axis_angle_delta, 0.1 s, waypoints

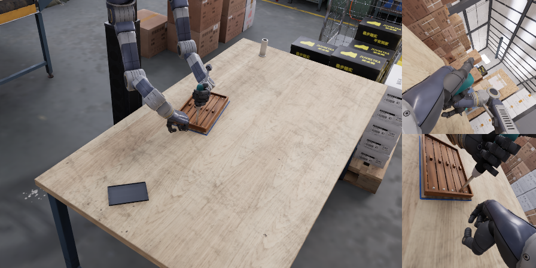R 519 -358 63, 0 0 -100, 48 88 0, 4, tips 18 33 106, 18 61 108, 6 44 75, -10 40 66, -21 39 60. L 510 -263 214, -29 -92 27, -96 27 -11, 0, tips 65 -96 78, 21 -37 81, 5 -30 69, -11 -27 64, -29 -45 75. Base. Camera 1277 -1450 1115, -40 68 -62, 83 55 7

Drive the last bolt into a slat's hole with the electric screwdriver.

right position: 0.0 0.0 0.0; rotation: -0.96 -0.25 0.15 0.1; gripper: 0.4; thumb: 0.0 0.1 -0.1; index: 0.0 -0.1 -0.1; middle: 0.0 0.0 0.0; ring: 0.0 0.0 0.0; little: 0.0 0.0 0.1
left position: 0.0 0.1 -0.4; rotation: 0.85 0.52 0.07 0.9; thumb: -0.1 0.1 0.3; index: 0.0 0.0 -0.5; middle: 0.0 -0.2 -0.5; ring: 0.0 -0.1 -0.4; little: 0.0 0.1 -0.2
base: 0.0 0.1 0.0
